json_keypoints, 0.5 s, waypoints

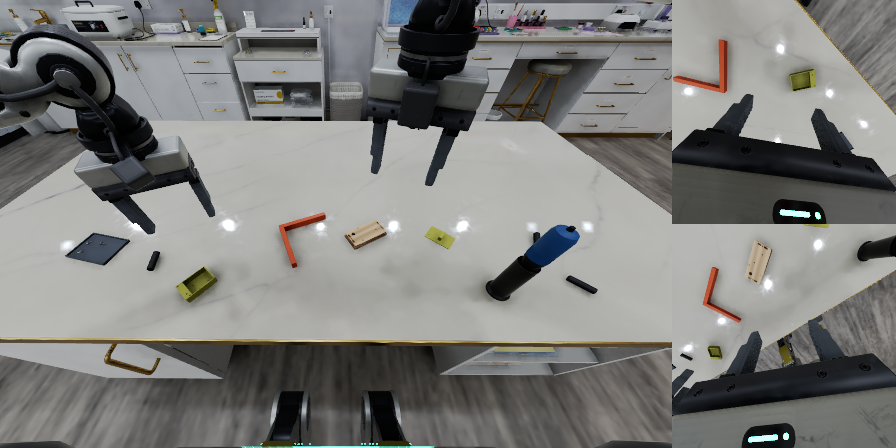R 388 -95 1048, 0 0 -100, -37 -93 1, 66. L 378 261 961, 0 0 -100, -42 91 0, 82. Base. Head 0 48. Camera 119 0 1231, 67 0 -74, 0 -100 0
{"right": {"points": [388.3, -94.6, 1168.0, 403.8, -55.3, 1047.7, 371.7, -135.0, 1048.2]}, "left": {"points": [378.6, 260.3, 1081.3, 356.9, 306.9, 961.4, 400.0, 214.4, 961.1]}, "base": [0.0, 0.0, 0.000], "head": [-0.001, 0.837]}

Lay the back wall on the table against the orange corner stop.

{"right": {"points": [470.1, -84.9, 1008.1, 503.4, -57.4, 888.2, 437.7, -112.8, 888.0]}, "left": {"points": [353.4, 307.8, 958.5, 313.8, 339.7, 838.5, 393.6, 276.2, 838.6]}, "head": [-0.001, 0.835]}
